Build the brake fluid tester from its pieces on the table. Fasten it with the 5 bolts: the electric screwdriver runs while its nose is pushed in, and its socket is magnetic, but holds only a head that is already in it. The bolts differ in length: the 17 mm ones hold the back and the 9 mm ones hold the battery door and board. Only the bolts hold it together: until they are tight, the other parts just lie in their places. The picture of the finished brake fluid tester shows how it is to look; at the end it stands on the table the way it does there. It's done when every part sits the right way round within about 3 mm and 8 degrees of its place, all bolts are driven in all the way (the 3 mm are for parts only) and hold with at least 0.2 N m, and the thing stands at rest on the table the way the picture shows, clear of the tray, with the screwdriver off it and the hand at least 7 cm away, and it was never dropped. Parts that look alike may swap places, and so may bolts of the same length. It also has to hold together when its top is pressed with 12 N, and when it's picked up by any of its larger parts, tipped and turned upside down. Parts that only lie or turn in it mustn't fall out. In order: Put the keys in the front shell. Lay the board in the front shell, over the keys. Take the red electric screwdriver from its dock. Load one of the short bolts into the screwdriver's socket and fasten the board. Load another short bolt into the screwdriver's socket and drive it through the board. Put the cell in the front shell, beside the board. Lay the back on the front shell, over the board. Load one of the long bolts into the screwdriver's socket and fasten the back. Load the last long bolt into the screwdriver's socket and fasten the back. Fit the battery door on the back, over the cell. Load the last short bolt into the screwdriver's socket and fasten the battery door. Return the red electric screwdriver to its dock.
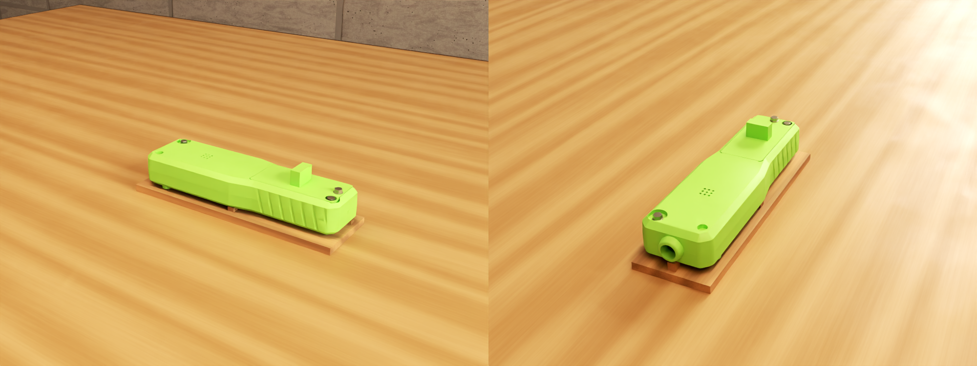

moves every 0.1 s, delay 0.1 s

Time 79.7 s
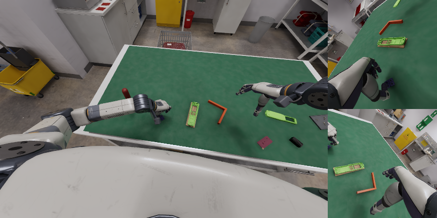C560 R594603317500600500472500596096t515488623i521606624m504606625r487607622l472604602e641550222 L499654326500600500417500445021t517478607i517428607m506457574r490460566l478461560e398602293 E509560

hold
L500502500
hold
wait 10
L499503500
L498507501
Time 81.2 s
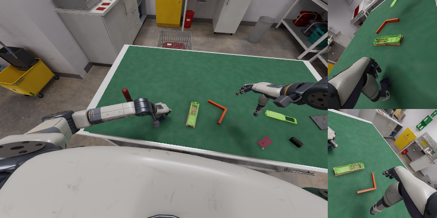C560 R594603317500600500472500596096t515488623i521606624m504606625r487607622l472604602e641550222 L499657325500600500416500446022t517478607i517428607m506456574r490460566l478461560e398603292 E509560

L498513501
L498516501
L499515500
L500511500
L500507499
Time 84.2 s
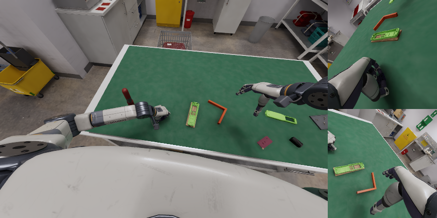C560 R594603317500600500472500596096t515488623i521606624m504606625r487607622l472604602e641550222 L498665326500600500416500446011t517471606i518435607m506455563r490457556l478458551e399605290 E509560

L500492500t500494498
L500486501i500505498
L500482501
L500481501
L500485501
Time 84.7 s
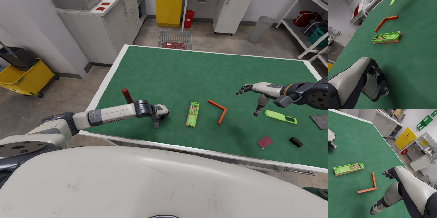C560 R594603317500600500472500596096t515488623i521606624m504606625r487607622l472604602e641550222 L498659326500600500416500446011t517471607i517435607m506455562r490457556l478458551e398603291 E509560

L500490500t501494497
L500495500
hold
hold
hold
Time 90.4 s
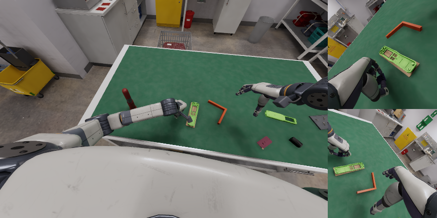C560 R594603317500600500472500596096t515488623i521606624m504606625r487607622l472604602e641550222 L528654330501600498440499420011t517471607i518435607m506455562r490457556l478458551e431617296 E509560

L543498506500485500500
L538501505500486500500
L531505503500489500500
L521510502501493499500
L511515501501497499500
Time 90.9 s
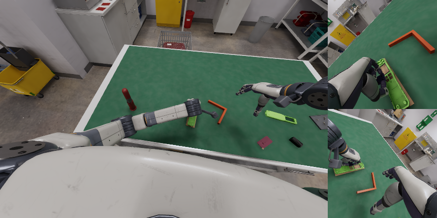C560 R594603317500600500472500596096t515488623i521606624m504606625r487607622l472604602e641550222 L550655333502600498463498407011t517471607i518435607m506455562r490457556l478458551e459618294 E509560

L503515501500499500500e502499500
L501511500
L501506500e498497505
hold
Lt501494497
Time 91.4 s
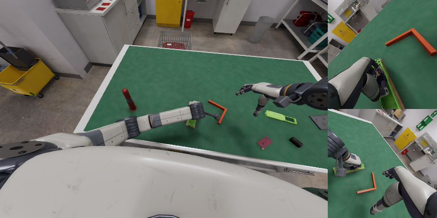C560 R594603317500600500472500596096t515488623i521606624m504606625r487607622l472604602e641550222 L552660333502600498465499406011t517471607i518435607m506455562r490457556l478458551e460618295 E509560

Li501505498
hold
L500501500
hold
hold
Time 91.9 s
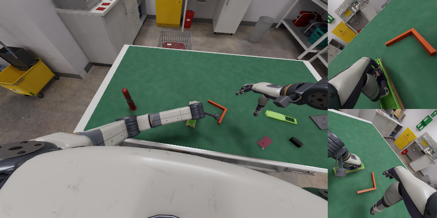C560 R594603317500600500472500596096t515488623i521606624m504606625r487607622l472604602e641550222 L552661333502600498465499406011t517471607i518435607m506455562r490457556l478458551e460618295 E509560

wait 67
L499501500500499499500
L499503500500498498500
L499504501500498498500
L499504501500498498500
L499504500
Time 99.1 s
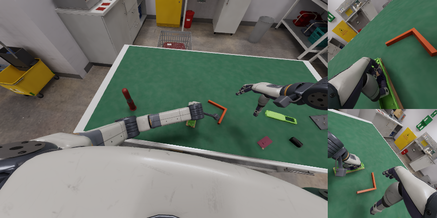C560 R594603317500600500472500596096t515488623i521606624m504606625r487607622l472604602e641550222 L551662333504600498466499406011t517471607i518435607m506455562r490457556l478458551e459618294 E509560

hold
L500502500
hold
L501501500
hold
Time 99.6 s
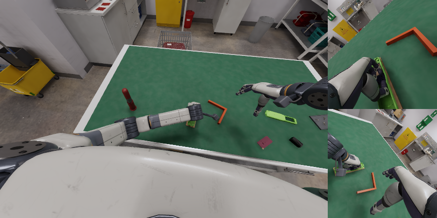C560 R594603317500600500472500596096t515488623i521606624m504606625r487607622l472604602e641550222 L551663333506600498468500405011t517471607i518435607m506455562r490457556l478458551e459619293 E509560

hold
L500500501
hold
L499500502
L499500501
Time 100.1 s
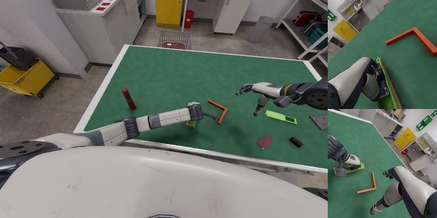C560 R594603317500600500472500596096t515488623i521606624m504606625r487607622l472604602e641550222 L551663333506600498468500405011t517471607i518435607m506455562r490457556l478458551e459619293 E509560

hold
L500500499
L500500498
hold
hold
hold
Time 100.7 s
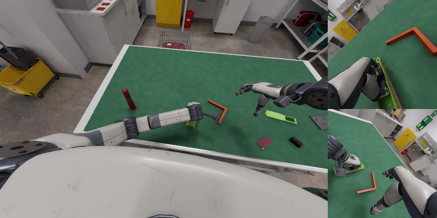C560 R594603317500600500472500596096t515488623i521606624m504606625r487607622l472604602e641550222 L551663333506600498468500405011t517471607i518435607m506455562r490457556l478458551e459619293 E509560

L501500500
hold
L501500501
hold
hold
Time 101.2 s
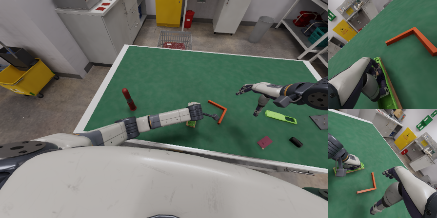C560 R594603317500600500472500596096t515488623i521606624m504606625r487607622l472604602e641550222 L552663334505600498468500405011t517471607i518435607m506455562r490457556l478458551e459619293 E509560

L500501500
hold
hold
L500501500
hold
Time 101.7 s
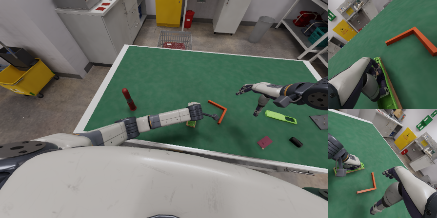C560 R594603317500600500472500596096t515488623i521606624m504606625r487607622l472604602e641550222 L552663333506600498468500405011t517471606i518435607m506455562r490457556l478458551e459619293 E509560

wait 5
Lt500496499i500504499
Lt500499500i500501500
Lt500502500i500498500
Lt500503500i500497500
hold
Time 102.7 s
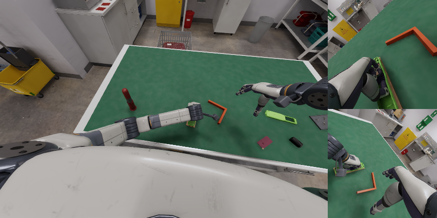C560 R594603317500600500472500596096t515488623i521606624m504606625r487607622l472604602e641550222 L552663333505600498468500405014t517472606i518433607m506455562r490457556l478458551e459619293 E509560

Lm500501504r500501502l500501501
Lt500502500i500498500
Ll500500501
Lt499504500i499497500m500500503r500502503l501502502
Lm500501505r500503504l501501505
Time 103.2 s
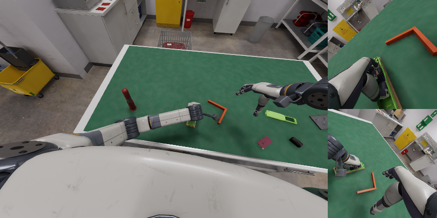C560 R594603317500600500472500596096t515488623i521606624m504606625r487607622l472604602e641550222 L552663333505600498468500405018t517476607i517430607m506456567r490459559l478460553e459619293 E509560

Lt500502500m500500506l501501505
Lr500500502
Lm500500503r500500502l501501502
Ll500500502
Lr500500502l500500502
L500498500
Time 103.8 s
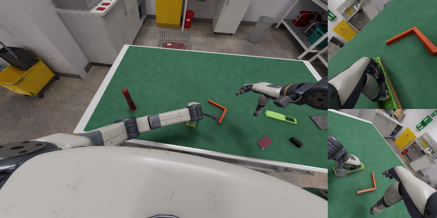C560 R594603317500600500472500596096t515488623i521606624m504606625r487607622l472604602e641550222 L552663333505600498468500405020t517478607i517429608m506457574r490461564l478461559e459619293 E509560

L500496500r500499502
L499491500
L499486500
L500480500
L500479500
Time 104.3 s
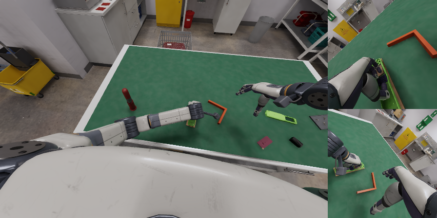C560 R594603317500600500472500596096t515488623i521606624m504606625r487607622l472604602e641550222 L551658333506600498467500405020t517478607i517429608m506457574r490460566l479461560e459618294 E509560

L500482500
L500489500
L501494500
hold
hold
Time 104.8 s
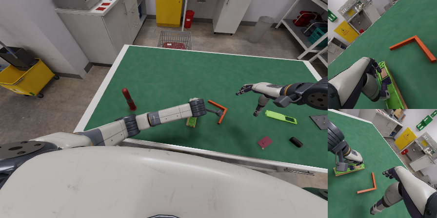C560 R594603317500600500472500596096t515488623i521606624m504606625r487607622l472604602e641550222 L551652333506600498468500405020t517478607i517429608m506457574r490460566l479461560e459617295 E509560

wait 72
Rm500497500
Ri498500500m500480498r500487501l500497502
Ri496500500m500453483r500460494l502476507
Ri495500500m502446459r502440468l506444494
Rm503463455r503451451l507441464
Ri498500500m502487470r502478456l504465454
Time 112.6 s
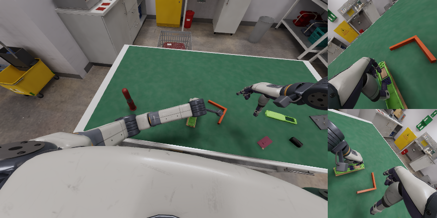C560 R594603317500600500472500596074t515488623i516605624m505550595r488550601l476558604e641550222 L551652333506600498468500405020t517478607i517429608m506457574r490460566l479461560e459617295 E509560

Rr501496477l501493469
Rm500500496l500501487
Rr500501497l500501496
Rl501500498
Rl501500499
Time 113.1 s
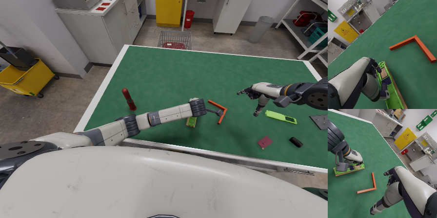C560 R594603317500600500472500596072t515488623i515606624m506544574r490540566l479539560e641550222 L551652333505600498468500405020t517478607i517429608m506457574r490460566l479461560e459617295 E509560

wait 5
R500500500500501500500t500505501i500495501 L499499500
R502502499500503500500t500512502i500489502 L496494500e497497505
R504504498500506500500t500514501i500486501 L493487500
R507506496500511500500t500511498i500487494 L487475501
R510508494500515500500t500510492i500489489 L483465502500501501500
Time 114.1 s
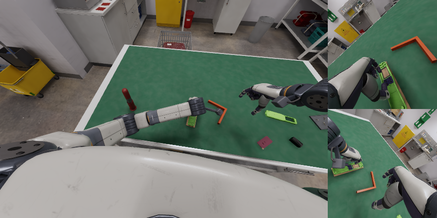C560 R596605317500600500480500598048t515503624i515589624m506544574r490540566l479539560e641548221 L548647333506600498468500405020t517478607i517429608m506457574r490460566l479461560e457616297 E509560

R512510493500518500500t500512484i500490483 L481459502500502501500
R512511494500519500500t501511492i500497500l500500499 L480457502
R512511494500520500500t500511497i501490498m500500498r500500498l500500498 L479457502500501500500e490488515
R513511494500520500500t501516495i503483492m500500497r500500497l500500497 L479457502500501501500
R513511493500520500500t501519492i503479486m500500497r500500497l501500497 L479457502500502501500e489481521
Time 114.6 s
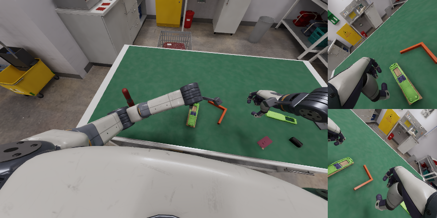C560 R602610313500600500514500599019t516523612i517570611m506544572r490540564l479539558e641544219 L538625334505600499465500406020t517478607i517429608m506457574r490460566l479461560e451611304 E509560

R512511493500519500500t501514492i502488490m500500497r500500497 L480458502e484470530
R513512493499520500500t500486499i498515502m500500502r500500502l500500502 L480457503500502500500e480459537
R513512493499520500500t499481501m500499504r500500502 L480456502e479452536
R513513492500520499500r500500502 L479455501499501501500e481455529
R512512492500520499500r500500502l500500501 L478454501499501501500e483457523
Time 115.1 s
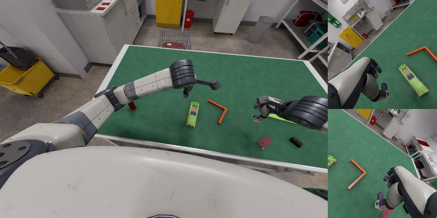C560 R608616310499600500545501589026t516518607i516576607m506543574r490540565l479539559e641545219 L528605335505600499463501407020t517478607i517429608m506457574r490460566l479461560e444597317 E509560

R512512492500519500500m500501500 L478456500499502501500e480454521
R513512493500520500500r500500501 L477457501e474447520
R513512493500520500500 L473463501500502500500e467448514
R512511493499520500500 L469471501500502500500e460455505
R512511493499520499500 L461483502500503501500e450463496
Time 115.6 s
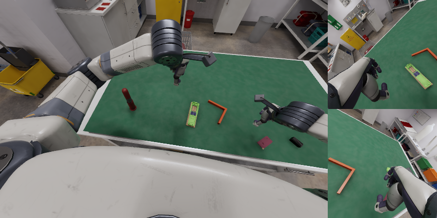C560 R615622306499600500576501565030t516516607i516578607m506544574r490540566l478539559e641551222 L514582335504600499460501408020t517478607i517429608m506457574r490460566l479461560e427567327 E509560

R512511493500519499500 L456493503500503501500
R512512493500519500500 L451500504500503501500e445494479
R513510494500520500500 L451500504500503500500
R513511494499520500500 L451501504500503500500
R513513493499520499500 L452502504499503501500
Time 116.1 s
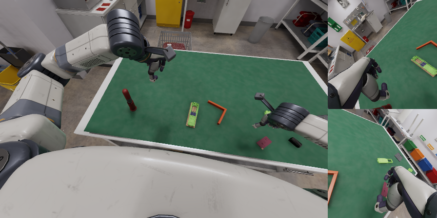C560 R622629302499600500594501535030t516516607i516578607m506544574r490540566l478539559e641559224 L490582337503600499455501411020t517478607i517429608m506457574r490460566l479461560e399564316 E509560

R513512493500520499500 L453502505500503501500e455502465
R513512493500519500500 L455504504500503501500
R513512493500519500500 L455509503500503501500
R513511493499520500500 L455514502500503500500
R512512493499520500500 L457521502501503500500
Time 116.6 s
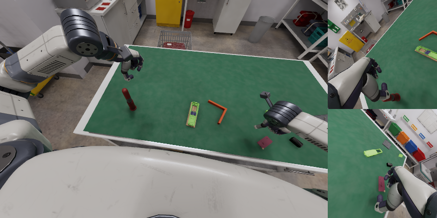C560 R629634298499600500600501501030t516516607i516578607m506544574r490540566l478539559e640565227 L466584339502600499450500413020t517478607i517429608m506457574r490460566l479461560e377562295 E509560

R513512493500520500500e498508506 L458526504501503501500
R514512493500519499500 L459526505
R514511494500520499500 L459525505500502500500
R513511494500520500500 L461523504500502500500
R512511493500520500500 L464522504500502500500
